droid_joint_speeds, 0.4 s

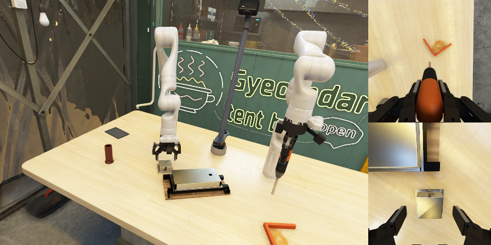R joints 15 25 -13 126 12 29 -1, 353 -188 844, 0 0 -100, 59 -80 0, 85. L joints 19 7 22 95 -2 79 -78, 419 331 1089, -1 1 -100, 99 -15 -1, 35. Camera 1173 251 1484, -83 -36 -42, -43 90 8

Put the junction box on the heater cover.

[0.01, 0.02, 0.03, 0.10, 0.03, -0.12, -0.02, 0.00, 0.00, 0.00, 0.00, 0.00, 0.00, 0.00, 0.00, 0.70]
